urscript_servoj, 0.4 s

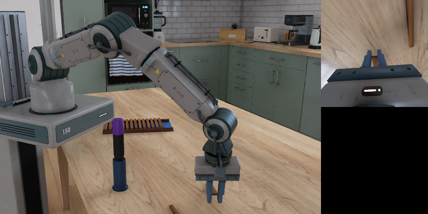R joints 21 68 23 69 -17 52 -116, 673 -63 30, -7 16 -98, -90 -44 0, 17. Torso joints 560. Base. Camera 910 -866 513, -43 86 -27, 90 45 0
servoj([0.3697, 1.1932, 0.3982, 1.2024, -0.2916, 0.9070, -2.0198])
rq_move(215)
set_torso([0.560])
set_base([0.000, 0.000, 0.0000])

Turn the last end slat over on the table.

servoj([0.2709, 1.1570, 0.2810, 1.2947, -0.3807, 0.7416, -1.8875])
rq_move(217)
set_base([0.000, 0.000, -0.0005])
